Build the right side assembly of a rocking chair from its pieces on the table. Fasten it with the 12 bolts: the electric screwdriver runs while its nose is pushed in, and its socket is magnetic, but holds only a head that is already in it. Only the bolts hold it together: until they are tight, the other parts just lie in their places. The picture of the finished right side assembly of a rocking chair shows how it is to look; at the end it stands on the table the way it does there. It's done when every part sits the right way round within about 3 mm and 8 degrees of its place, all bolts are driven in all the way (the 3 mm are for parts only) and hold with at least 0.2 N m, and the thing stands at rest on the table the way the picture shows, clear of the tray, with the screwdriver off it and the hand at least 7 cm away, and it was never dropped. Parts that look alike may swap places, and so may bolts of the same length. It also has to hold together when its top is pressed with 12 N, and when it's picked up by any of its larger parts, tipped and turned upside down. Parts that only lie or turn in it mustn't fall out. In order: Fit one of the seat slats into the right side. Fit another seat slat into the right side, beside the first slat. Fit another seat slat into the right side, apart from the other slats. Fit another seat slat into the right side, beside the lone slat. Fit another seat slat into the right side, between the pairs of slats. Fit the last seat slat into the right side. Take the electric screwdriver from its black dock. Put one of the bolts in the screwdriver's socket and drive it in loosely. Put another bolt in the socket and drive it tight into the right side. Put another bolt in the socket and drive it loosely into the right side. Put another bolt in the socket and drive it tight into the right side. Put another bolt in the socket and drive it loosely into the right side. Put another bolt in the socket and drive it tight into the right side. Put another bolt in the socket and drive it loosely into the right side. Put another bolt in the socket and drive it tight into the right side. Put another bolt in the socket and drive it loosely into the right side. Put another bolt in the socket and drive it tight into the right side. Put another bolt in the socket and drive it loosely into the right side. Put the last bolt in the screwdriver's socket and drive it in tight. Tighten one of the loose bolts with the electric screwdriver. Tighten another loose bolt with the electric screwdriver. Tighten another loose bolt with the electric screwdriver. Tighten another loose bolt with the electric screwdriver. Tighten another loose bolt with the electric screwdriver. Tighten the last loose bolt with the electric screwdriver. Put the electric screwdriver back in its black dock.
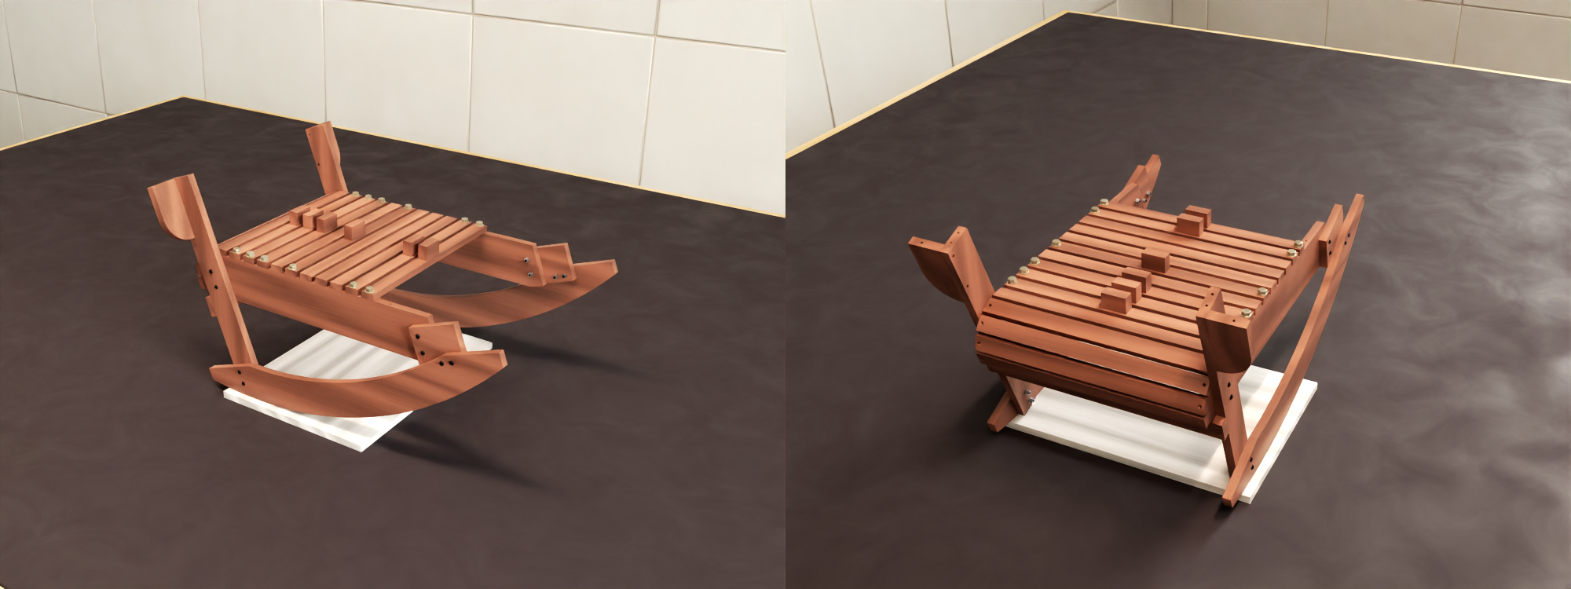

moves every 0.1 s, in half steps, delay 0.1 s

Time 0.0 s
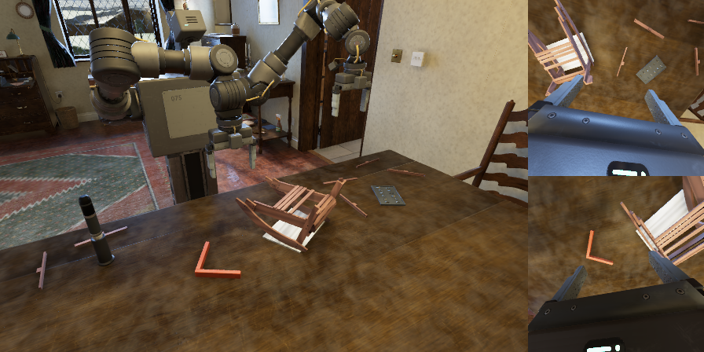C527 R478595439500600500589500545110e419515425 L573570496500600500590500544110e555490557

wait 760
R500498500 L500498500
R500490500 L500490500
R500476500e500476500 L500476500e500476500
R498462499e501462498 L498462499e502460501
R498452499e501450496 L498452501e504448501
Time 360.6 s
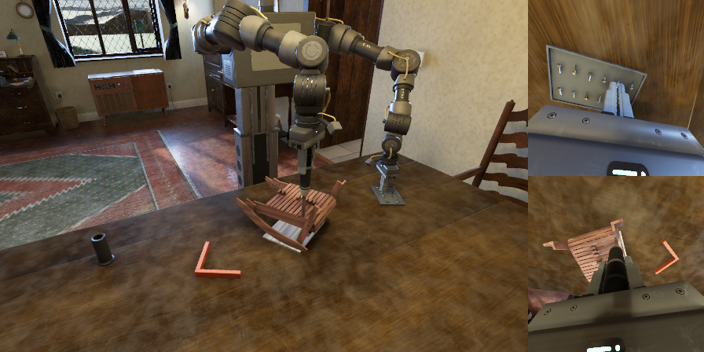C527 R529591432500600500440500420031e484501470 L625661519500600500501500600002e639541553

L500494500
L498488499
L498484499
L500488500
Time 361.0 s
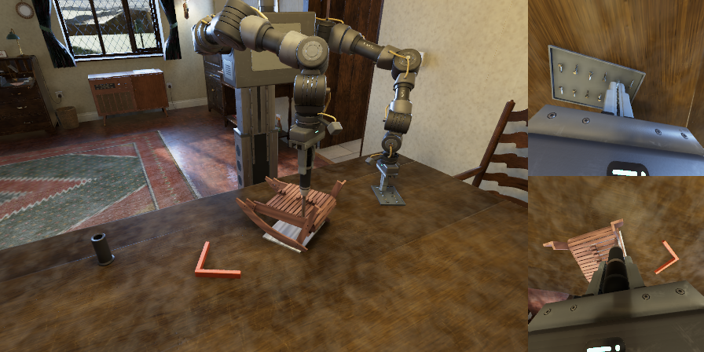C527 R529591432500600500440500420031e484501470 L625660519500600500501500600002e640540553

hold
hold
hold
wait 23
R500502500 L498492499
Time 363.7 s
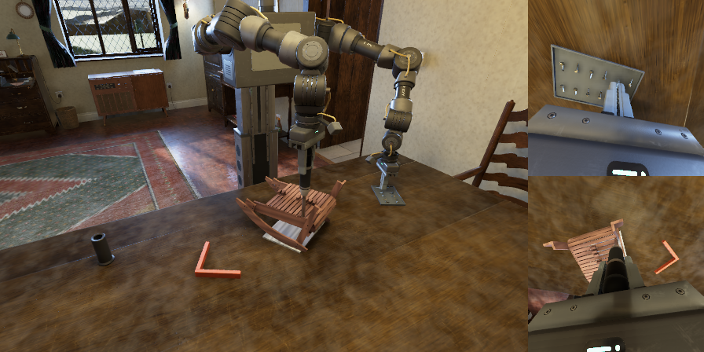C527 R529591432500600500440500420031e484501470 L625658519500600500501500600002e640539553

R498498499 L496478499
R487498496502500492500 L482462491504502509500
R469502491506500479500 L459452482511506522500
R458504486511500470500 L438446476514506531500
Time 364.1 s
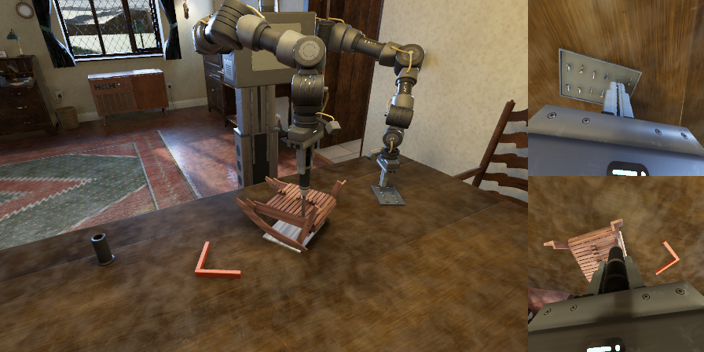C527 R528591432503600501440503420031e481500469 L623653518496600502502498600002e641536553

R453504483512500466500 L422440474516506538500
R455508483511500468500 L418436473519508543500
R458510486509500469500 L420434473519508545500
R459514491508500471500 L423434472517506544500
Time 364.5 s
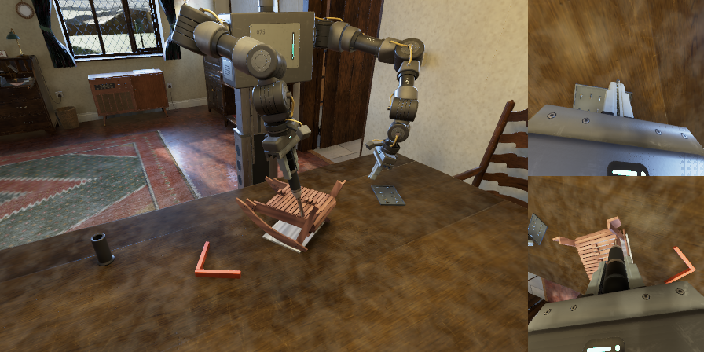C527 R518592429528596509444524421031e458503463 L607641513470594514509488599002e639532548

R459516491508500471500 L423434470517506544500
R469512493506500477500 L422432468517508544500
R485506496 L422430468517508544500
R496498499 L423428470515506544500
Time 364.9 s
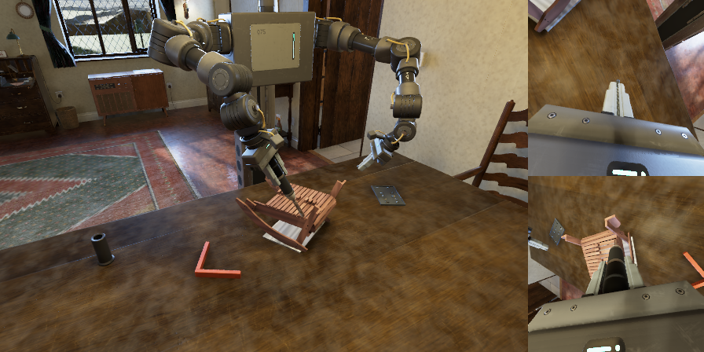C527 R511595427546588513449538422031e440510462 L591627506444579527519481596002e632530540

R502494501 L425426471514504546500
R501486502 L430432474515504544500
R498480499 L430438474513504541500e458504472
R488472497 L441450479509504534500
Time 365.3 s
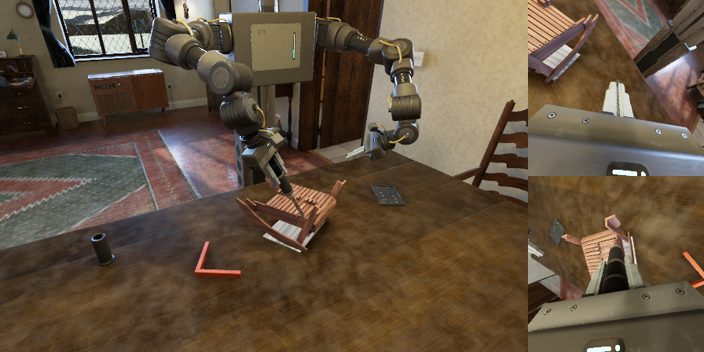C527 R512594427544589514449537422031e440510462 L576612500424555536528478593002e621530532

R483466495 L461464485506502522500
R483448495 L479480492504500514500
R484426498
R500420516499500502500 L499498502
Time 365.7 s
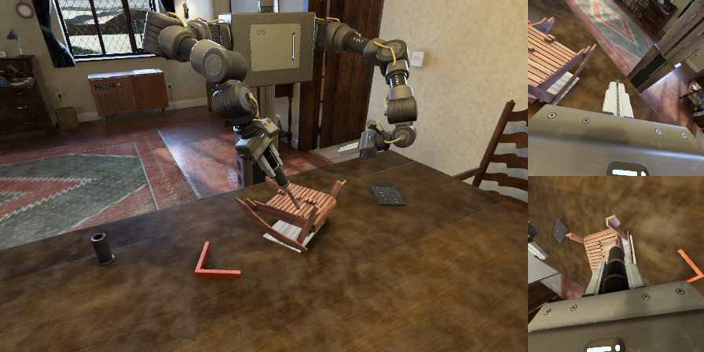C527 R508587426544589514449538423031e437506463 L569606497418542539533478592002e616531529

R518432547499500504500e487450509
R538452573498498506500
R550464582
R556472588499500502500
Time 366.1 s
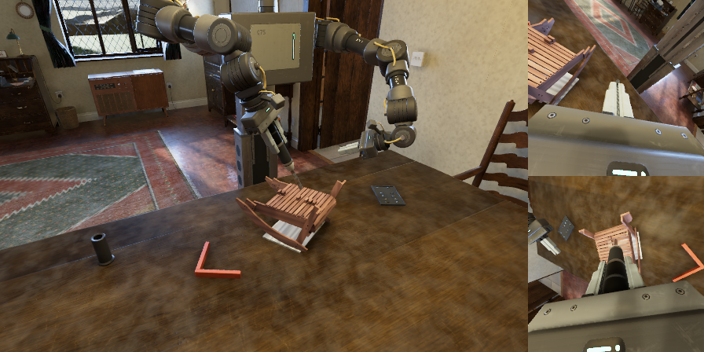C527 R513573435542590512448535422031e434496464 L569605497418541540533478592002e616531529

R558474591499500502500
R556476588499500504500
R557478587
R559478587501500502500
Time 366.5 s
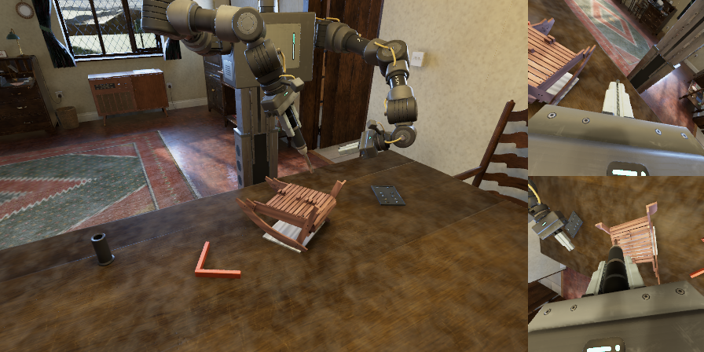C527 R524569453539591511447533422031e438493464 L569605497418541539533478592002e616531529

R558476589501500502500
R555474586499500504500e557472505
R555476586 Le507496504
R553476585499498502500
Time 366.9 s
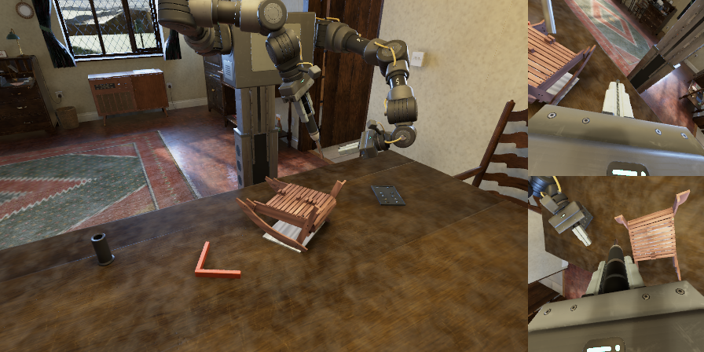C527 R536564471537592511446531422031e448490465 L569605497418541540533478592002e616531529

R553478585499498504500
R551480579
R545486569501500502500
R536494550
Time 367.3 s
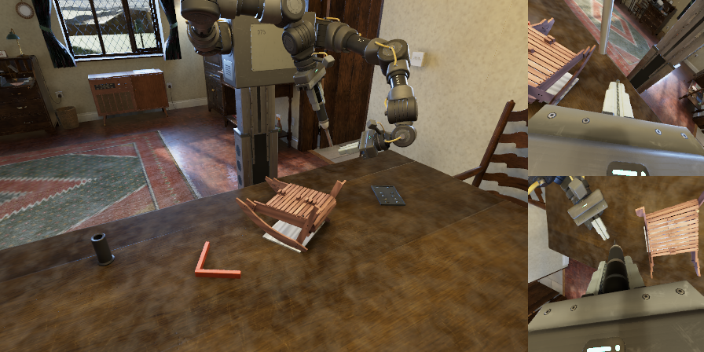C527 R546561486535593510446529421031e462485467 L569605497418541539533478592002e617531529

R527506530500500500500
R518516517500500500500
R512520510
R507516504
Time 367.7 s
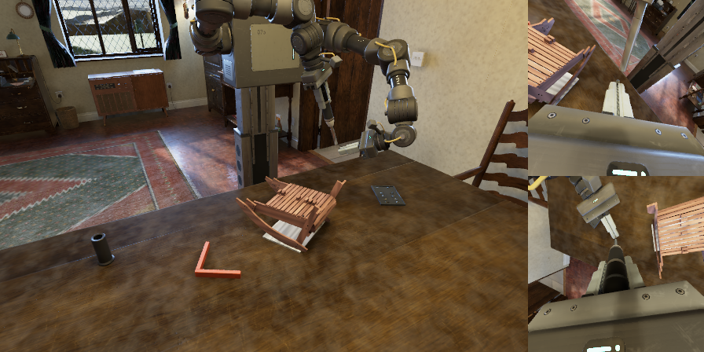C527 R552562494534593511446529421031e470485469 L569605498418541539533478592002e617531529

hold
hold
hold
hold
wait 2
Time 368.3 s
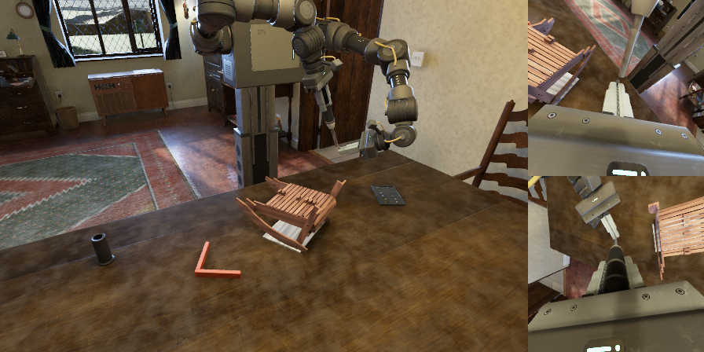C527 R553564494534593511446529421031e472487469 L569605497418541539533478592002e617531529

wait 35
L499500504502498501500
L496500507508496502500
L493500509507496504500
L492498506
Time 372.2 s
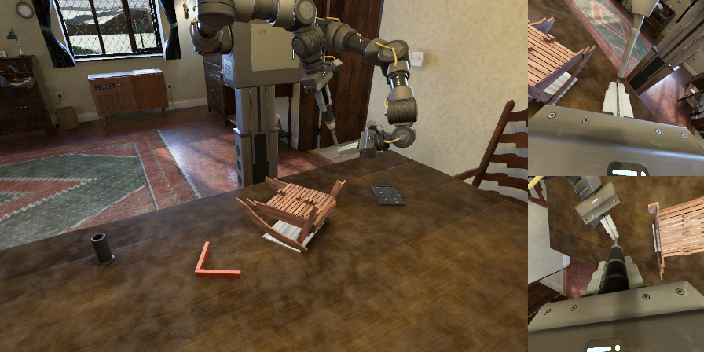C527 R553564494534593511446529421031e472487469 L569605498417539539532475592002e618531530

L495496505502500501500
L497494503
L498494501
L498496499
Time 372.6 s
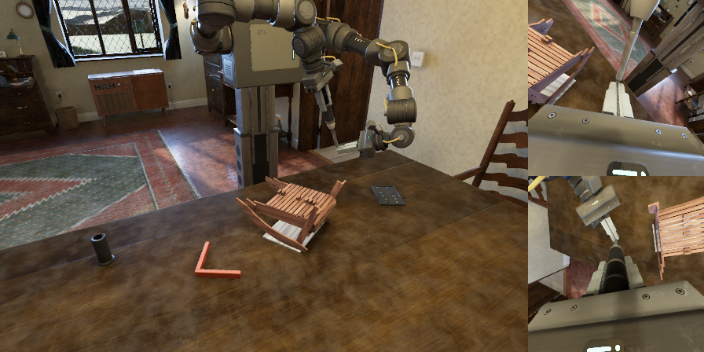C527 R553564494534593511446529421031e472487469 L568605499416538540532475591002e618532530

hold
L500496500
L498496501496490499500
L496498501490476497500
L498498501487466496500
